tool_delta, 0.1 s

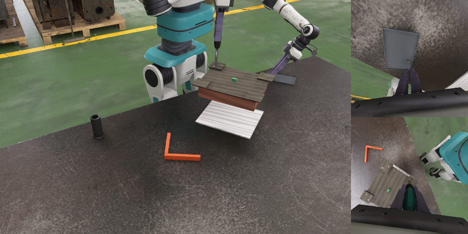R 168 474 1192, -3 100 0, 5 0 100, 27. L 500 758 1410, -50 86 5, -11 -1 -99, 8. Base. Camera 802, 0 59 81, 100 0 0

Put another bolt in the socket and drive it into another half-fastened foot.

R503500500500500500473 L500500500500500500501 B500500500
